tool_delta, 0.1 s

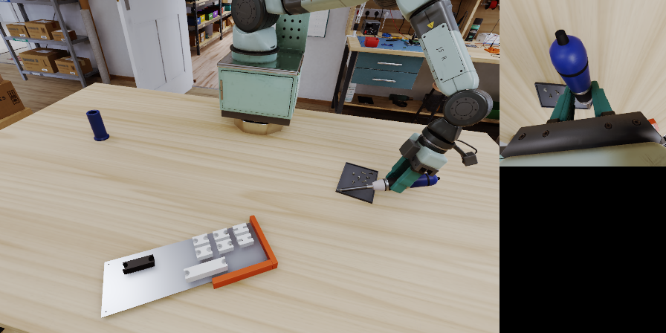R 389 433 509, -29 96 4, -12 1 -99, 32. Camera 1247, 2 61 79, 100 -3 0

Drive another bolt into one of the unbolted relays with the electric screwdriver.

R499500501499502499468
